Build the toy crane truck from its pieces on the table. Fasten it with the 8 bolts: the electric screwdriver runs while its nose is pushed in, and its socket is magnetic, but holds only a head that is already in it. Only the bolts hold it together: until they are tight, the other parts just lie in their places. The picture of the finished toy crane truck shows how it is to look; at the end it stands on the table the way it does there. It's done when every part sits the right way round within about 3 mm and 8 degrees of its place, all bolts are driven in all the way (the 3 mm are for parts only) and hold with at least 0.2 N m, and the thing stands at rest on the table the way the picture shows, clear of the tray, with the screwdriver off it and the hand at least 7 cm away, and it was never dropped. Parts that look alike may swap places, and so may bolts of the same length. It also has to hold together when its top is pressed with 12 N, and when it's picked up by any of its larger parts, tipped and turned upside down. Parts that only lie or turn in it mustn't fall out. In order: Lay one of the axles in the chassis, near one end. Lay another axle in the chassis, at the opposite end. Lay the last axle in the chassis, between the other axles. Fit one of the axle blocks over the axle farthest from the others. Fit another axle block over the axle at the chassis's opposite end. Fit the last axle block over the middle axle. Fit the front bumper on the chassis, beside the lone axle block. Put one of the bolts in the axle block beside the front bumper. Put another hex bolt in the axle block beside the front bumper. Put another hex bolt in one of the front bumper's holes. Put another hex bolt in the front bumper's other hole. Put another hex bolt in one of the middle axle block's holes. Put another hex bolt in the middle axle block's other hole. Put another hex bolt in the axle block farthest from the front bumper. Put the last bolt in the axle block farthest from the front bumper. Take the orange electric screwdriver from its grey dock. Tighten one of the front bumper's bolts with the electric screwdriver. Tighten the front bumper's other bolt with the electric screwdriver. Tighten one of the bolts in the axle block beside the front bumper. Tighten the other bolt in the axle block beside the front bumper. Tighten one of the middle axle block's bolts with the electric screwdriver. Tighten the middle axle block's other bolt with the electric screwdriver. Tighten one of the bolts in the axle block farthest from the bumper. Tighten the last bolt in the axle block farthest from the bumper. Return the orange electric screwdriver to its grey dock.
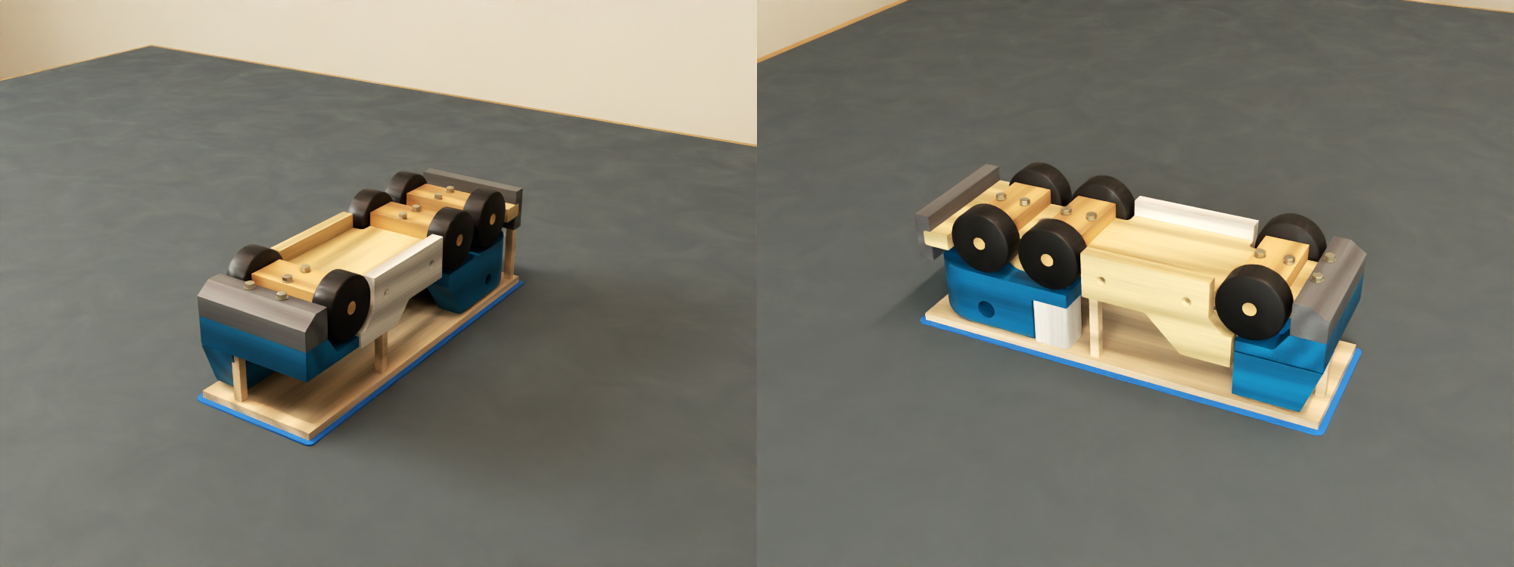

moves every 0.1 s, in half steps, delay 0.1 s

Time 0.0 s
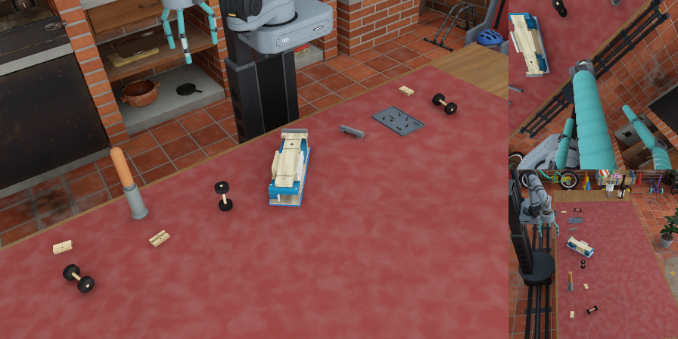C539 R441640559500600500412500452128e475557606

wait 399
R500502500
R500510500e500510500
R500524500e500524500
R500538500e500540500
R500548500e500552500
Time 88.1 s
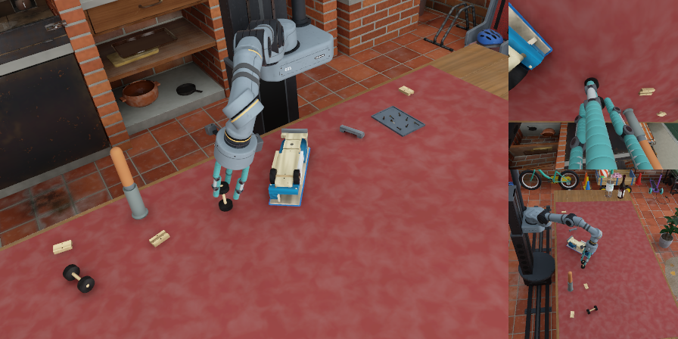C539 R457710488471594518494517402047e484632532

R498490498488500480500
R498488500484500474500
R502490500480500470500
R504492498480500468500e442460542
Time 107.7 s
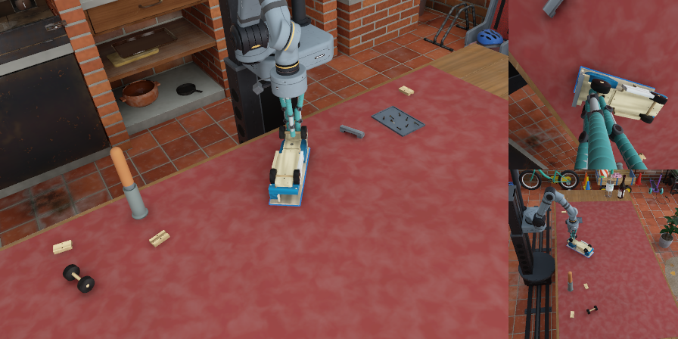C539 R506703539500600500575500433014e490589579

hold
hold
R500500500
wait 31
R500502500
R500504500500500502500
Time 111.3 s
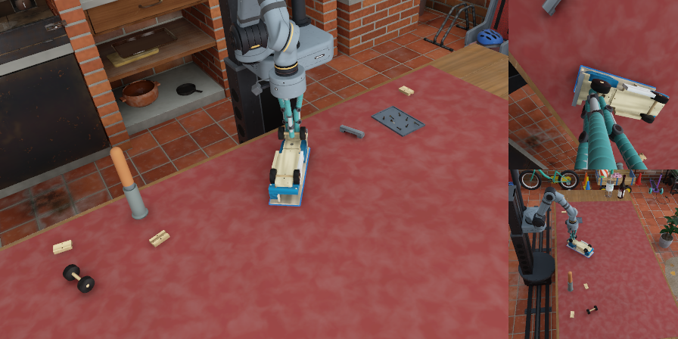C539 R505704539500600500575500433014e490589579

R500506500
R500508500
R498508500
R498510502
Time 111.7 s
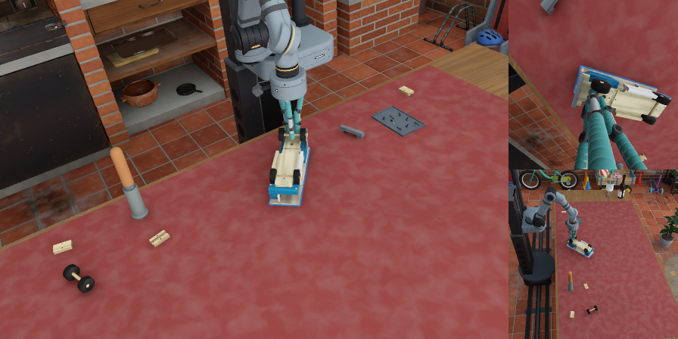C539 R505705539499600500575500433014e490589578

R498514502
R498514502
R498510500
R498506500
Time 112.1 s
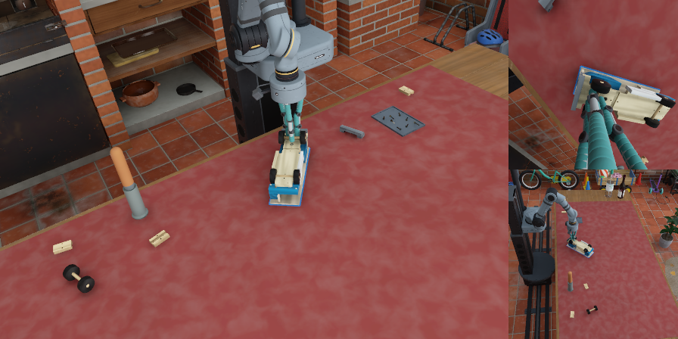C539 R505708540500600500575500433014e491590576

hold
hold
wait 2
R498502500500500500514
R498502500500500500506
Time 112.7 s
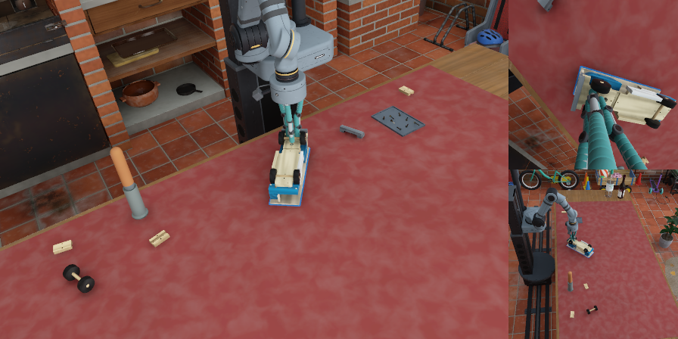C539 R505708540500600500575500433014e491590576

hold
R498502498
hold
hold
hold
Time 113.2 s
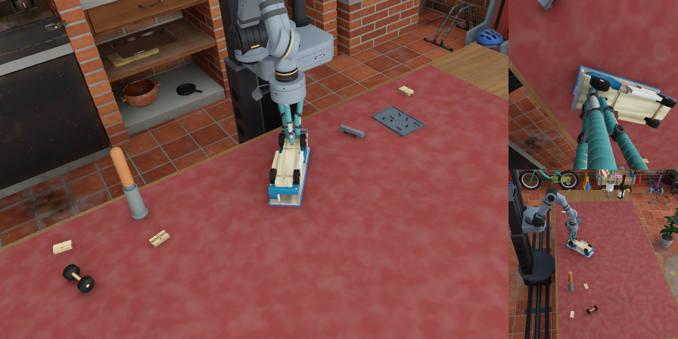C539 R505708540500600500575500434020e491590576

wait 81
R500488500
R498464500
R504446488
R514440472
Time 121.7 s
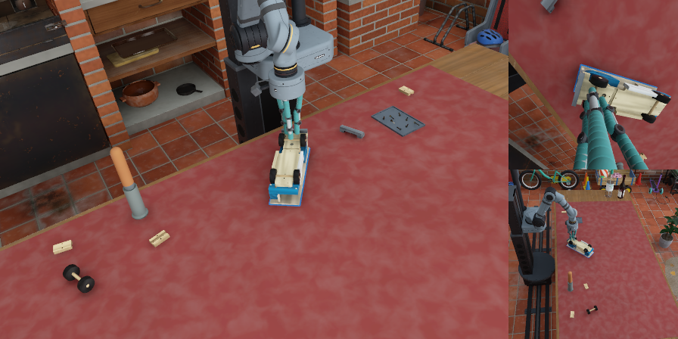C539 R505703539500600500575500433020e490589579

R526442454
R532448444
R532458446
R528470456
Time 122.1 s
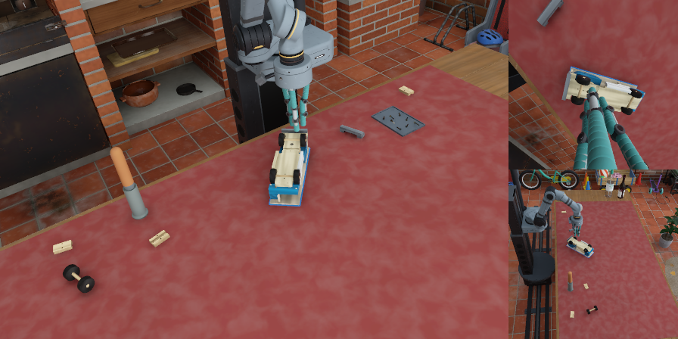C539 R510691529500600500575500433020e491588579

R518482470
hold
hold
R500500500
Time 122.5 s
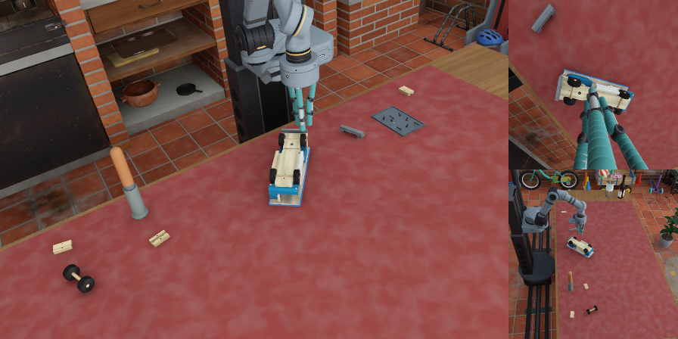C539 R513687524500600500575500433020e495589575

hold
B500498500
B500493500
B500485500
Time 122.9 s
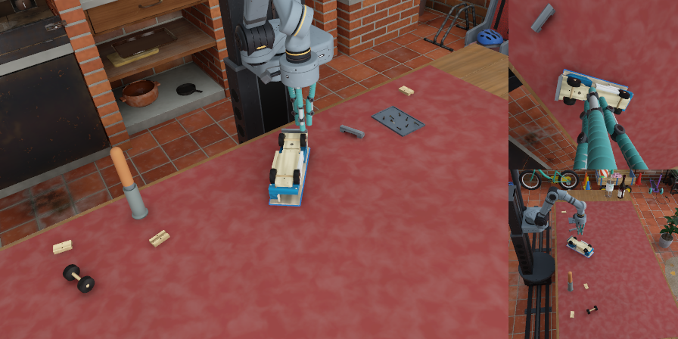C539 R513687524500600500575500433020e494589575

B500477500
B500469500
B500461500
B500454500
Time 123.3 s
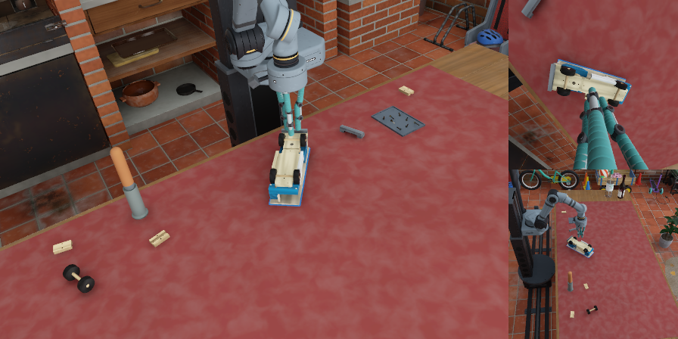C539 R503687519500600500575500433020e486589570

B501448500
B501443500
B500438500
B500435500
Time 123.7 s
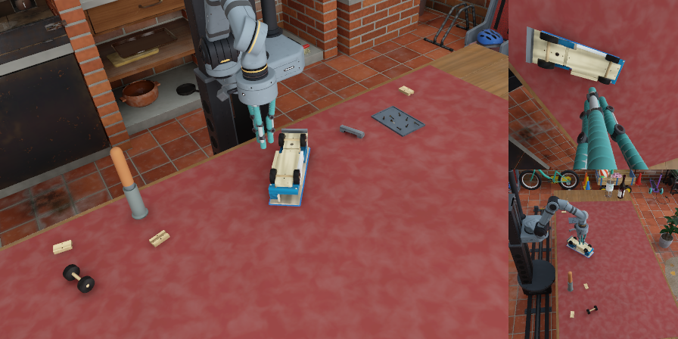C539 R482687507500600500575500433020e466589559

B500433500
B500431500
B500430501
B500431501
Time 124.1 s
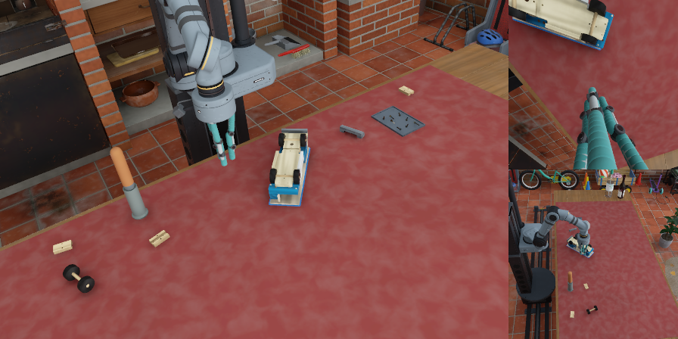C539 R456687493500600500575500433020e440589545

B501432500
B501435500
B500438500
B500443500
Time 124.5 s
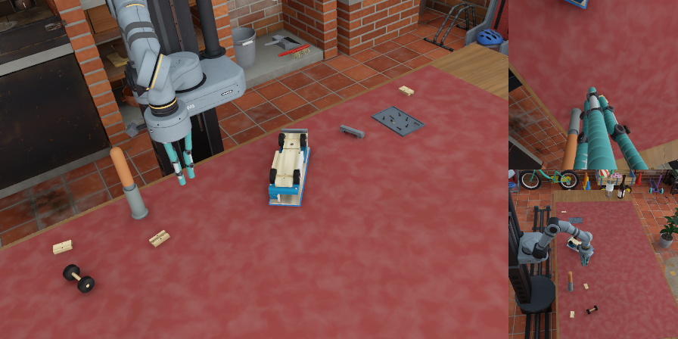C539 R430688478500600500575500434020e414589530

B500448500
B500454500
B500460500
B500467500
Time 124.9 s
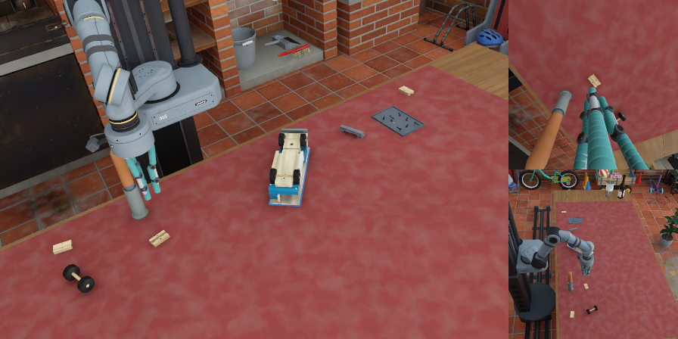C539 R410687468500600500575500434020e394589519

B500475500
B500484500
B500492500
hold
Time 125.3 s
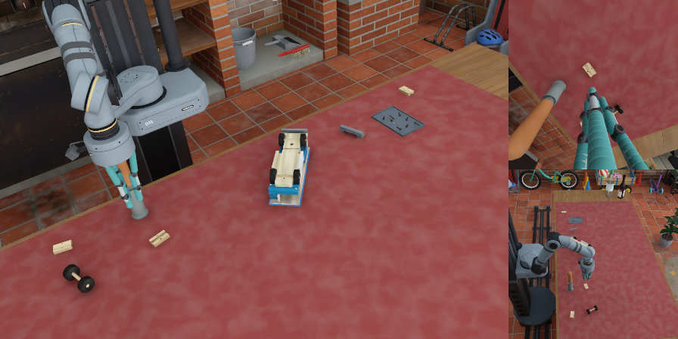C539 R401687463500600500575500434020e383589514

hold
hold
hold
hold
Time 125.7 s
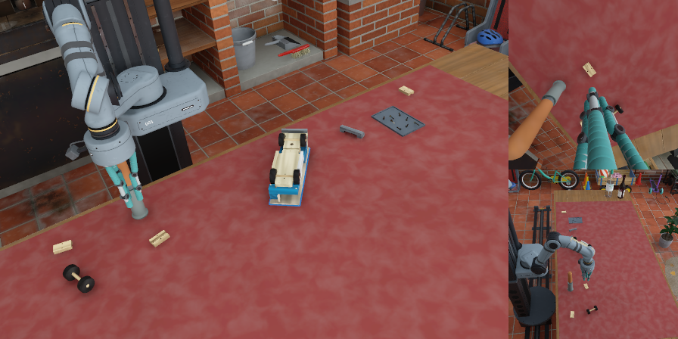C539 R402687463500600500575500434020e383589514

hold
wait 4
R498500500
R482508494498506498500
R460518484496512496500
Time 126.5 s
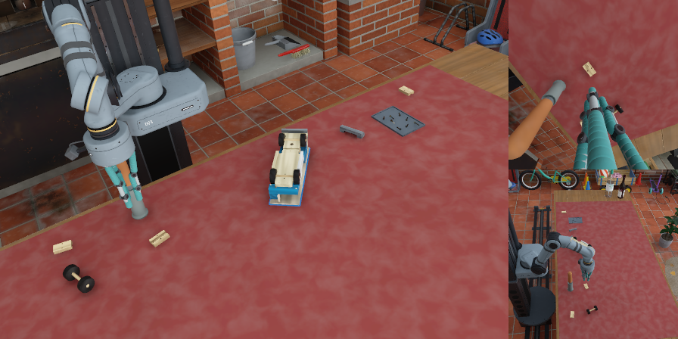C539 R401688463500600500574500433020e383589514

R438530474496518492500
R422536464494522490500
R416540460492524488500
R416542460492526488500
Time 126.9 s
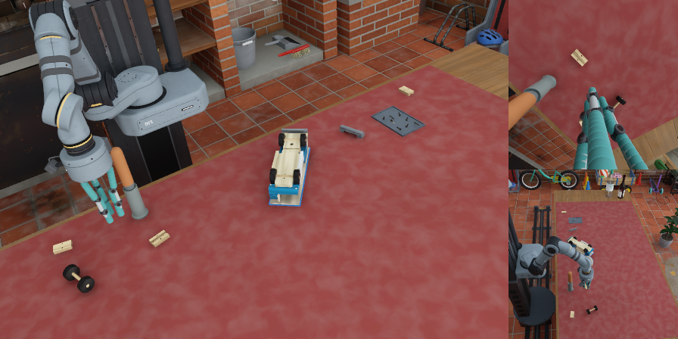C539 R387695456506600496564493423020e375591511

R416544458494526488500
R414544458494524488500
R414542460494524488500
R416538462494524488500
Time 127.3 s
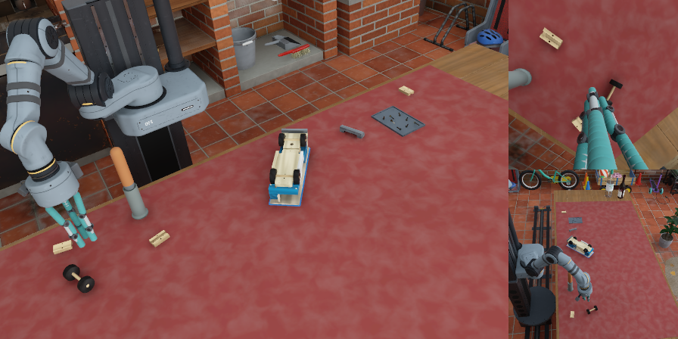C539 R368704447514599490547485413020e363597504

R430532468494522490500
R448524476496516494500
R472514486498508496500
R490504494
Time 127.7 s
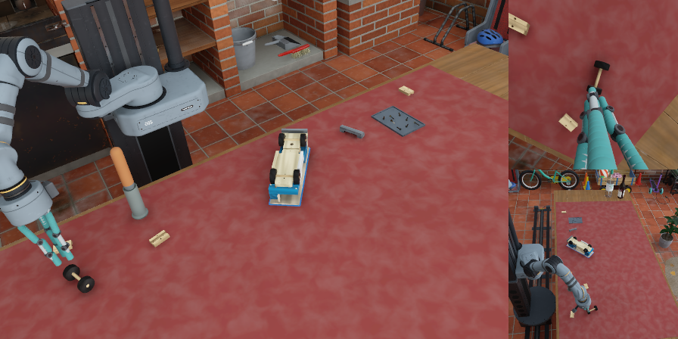C539 R354711441519597486533480408020e352604499

hold
hold
hold
hold
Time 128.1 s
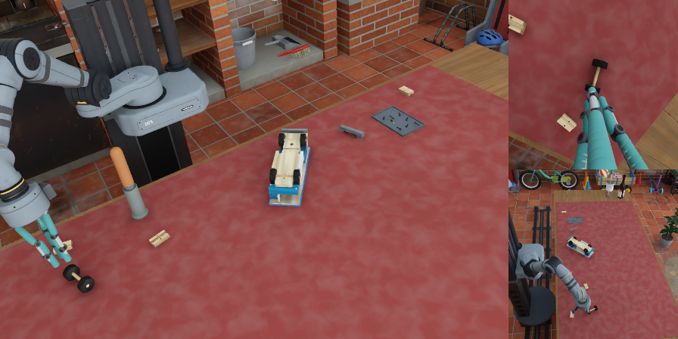C539 R354711441519597485533480408020e351605499

hold
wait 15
R508504494502500504500
R524508484510500512500
R536512474516502520500
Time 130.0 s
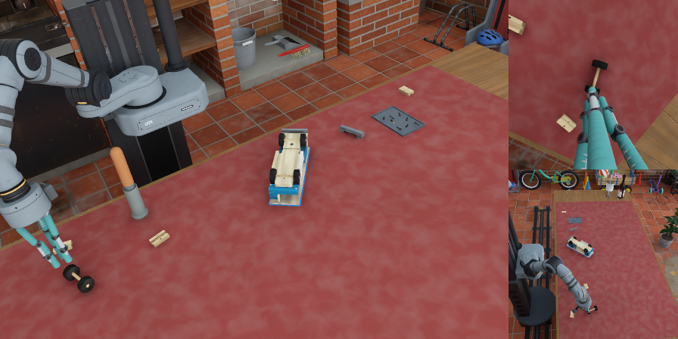C539 R355711440517598487533482407020e352605498

R540514472518502524500
R532514476514500520500
R520516484508500514500
R508522490504502508500
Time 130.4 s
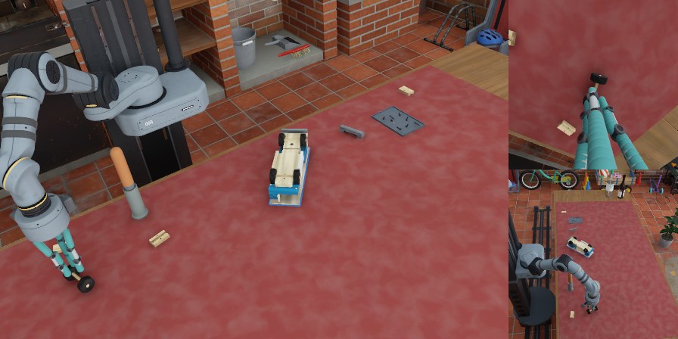C539 R363714435502600498534497406020e364610488

R504530496
R502530498
R500524500
R500514500
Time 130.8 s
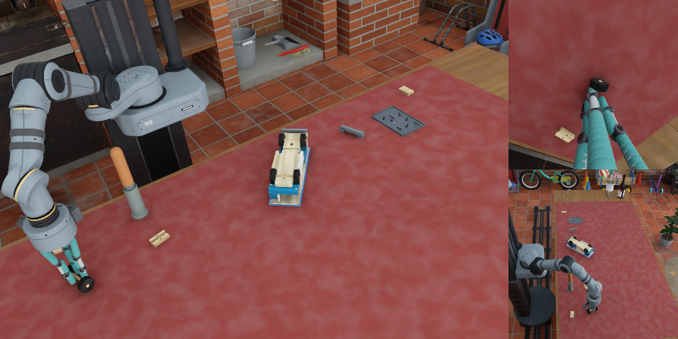C539 R364720434500600499534499406020e367614484

R500508502
hold
hold
hold
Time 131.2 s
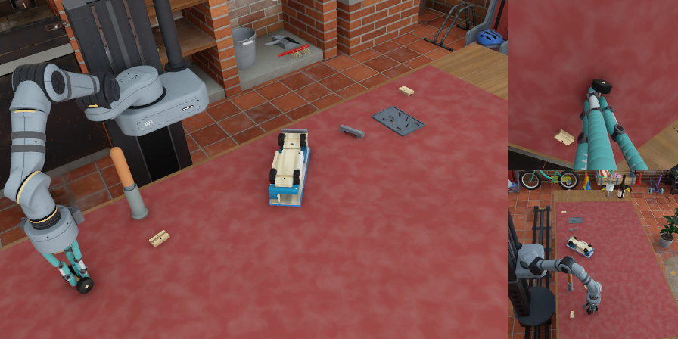C539 R363722434500600499534499406020e366615483

hold
hold
R500500500500500500497
hold
R500500498
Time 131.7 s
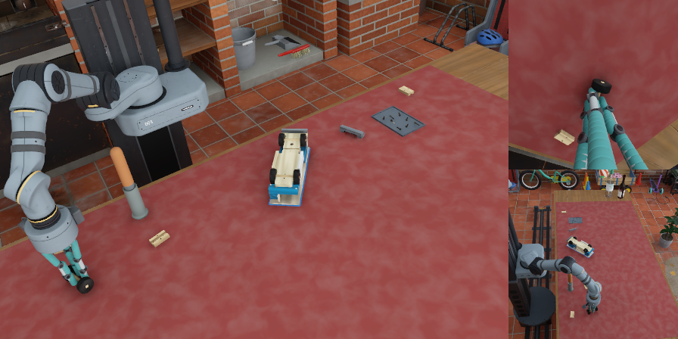C539 R363722434500600499534499406017e366615483

R496500494
R492500490
R488500484
R484500480
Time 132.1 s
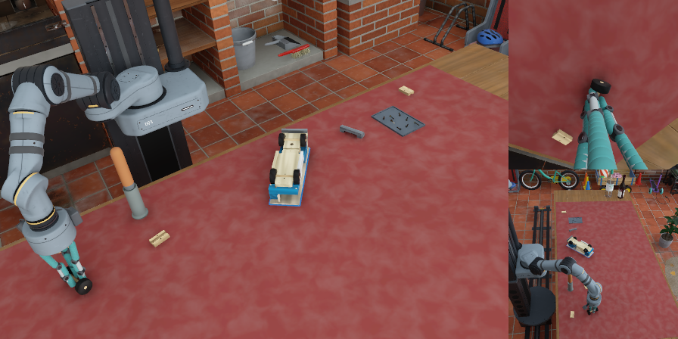C539 R362722432500600499534499406017e366616483

R480500480
R482498480
R482500480
R484502478
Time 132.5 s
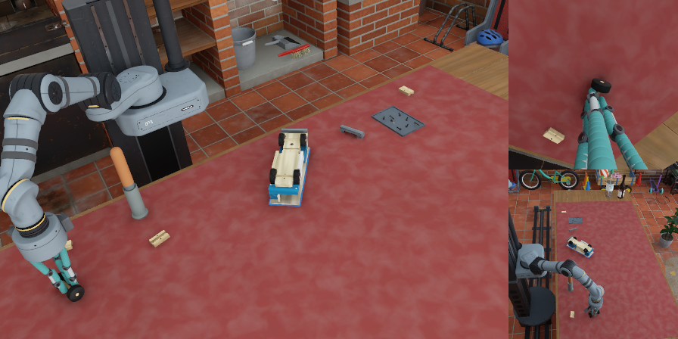C539 R358722428500600499534499406017e364619480

R482500480
R484498482
R488500486
R494500490
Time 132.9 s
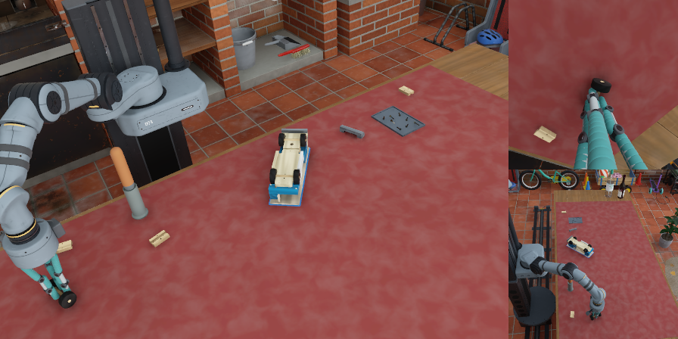C539 R355722424500600499534499406017e363624478

hold
hold
hold
hold
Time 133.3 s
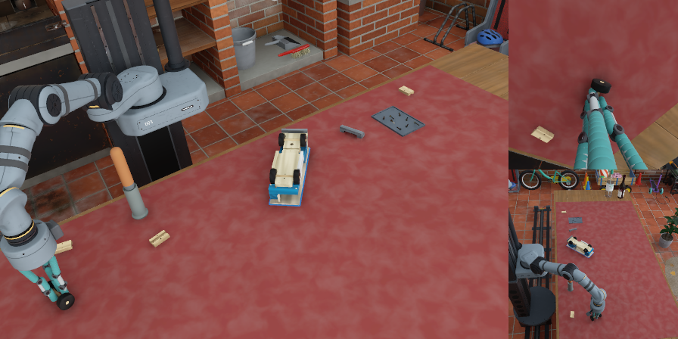C539 R354721423500600499534499406017e362625477

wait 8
R500502500500500500493
hold
hold
hold
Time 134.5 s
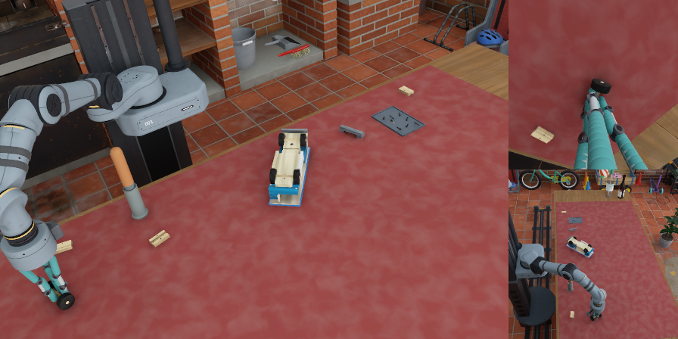C539 R354722423500600499534499406017e362625477

hold
hold
hold
R500500500500500500495
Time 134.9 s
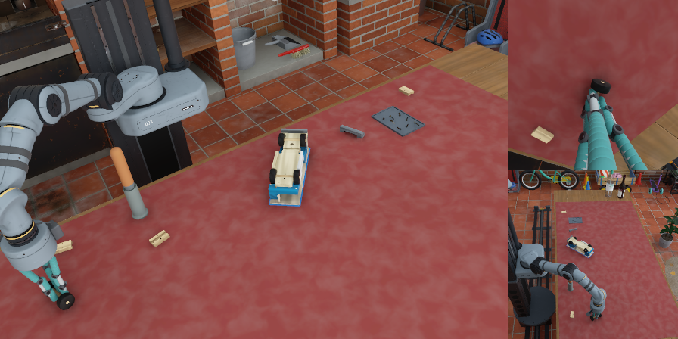C539 R354722423500600499534499406014e362625477

R500500500500500500504
hold
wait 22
R502484500
R508462502500502500500
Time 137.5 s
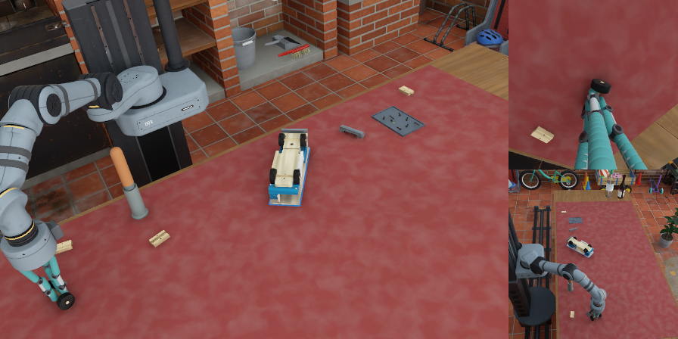C539 R354722423500600499534499406014e362625477

R534452506502512500500
R566458510502526500500
R588462510500532502500
R592462514500534500500
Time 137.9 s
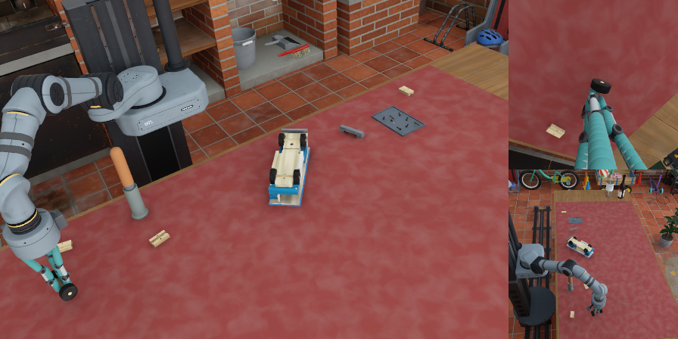C539 R362713424500600499524499403014e367618480

R592462518502536500500
R592466520502536498500
R594468518502536498500
R594464516502536500500e550482516
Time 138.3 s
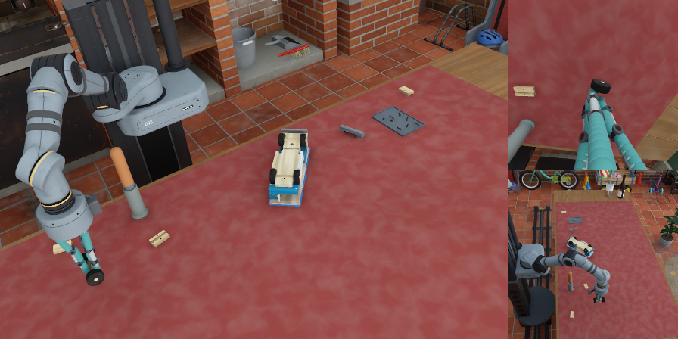C539 R382705428500600499497499400014e380610484

R592464516502536500500
R590464518500536500500
R592466522500536498500
R592468524500538500500
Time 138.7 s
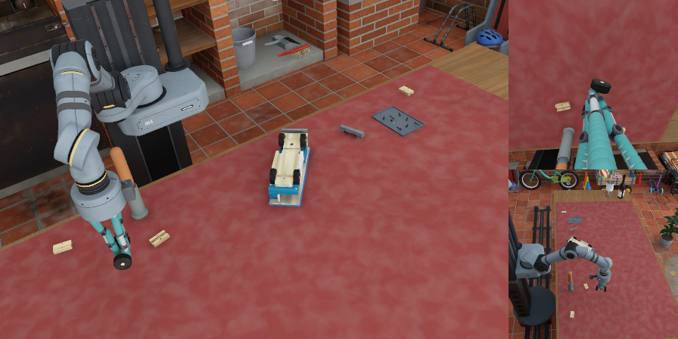C539 R402697432499600499470499405014e391606487

R592472526500538500500
R594474528500538500500
R594476532502540500500
R594476534500540500500
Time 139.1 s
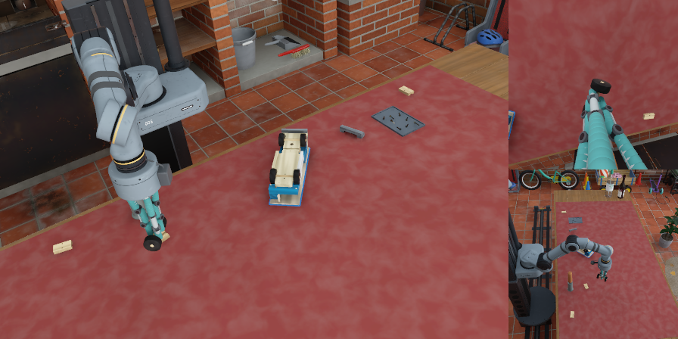C539 R423691437499600499444499417014e403603491

R590480540500542498500
R588486550500542498500
R584488554500542500500
R580490558500542500500
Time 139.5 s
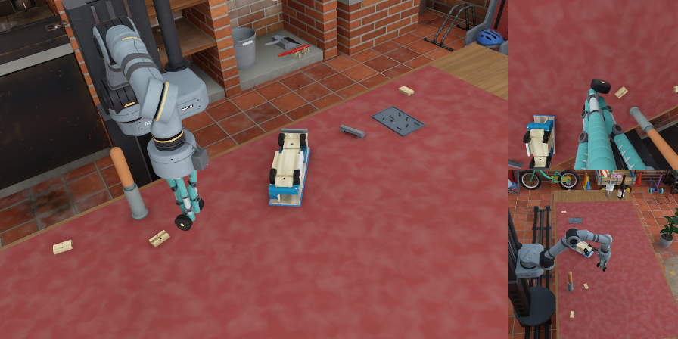C539 R443686446500600499421499439014e415600497

R576494562502542500500
R572500568502542500500
R570504572500542500500e530492536
R566506576500540498500
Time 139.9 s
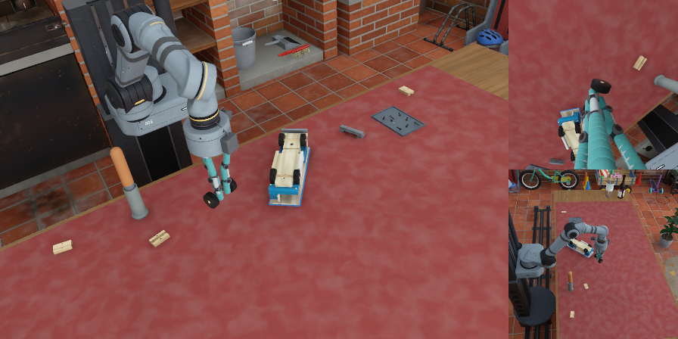C539 R460685460499600500405499468014e424598504

R560510580500540498500
R556512580502540498500
R554516582502540500500
R552516584500538500500
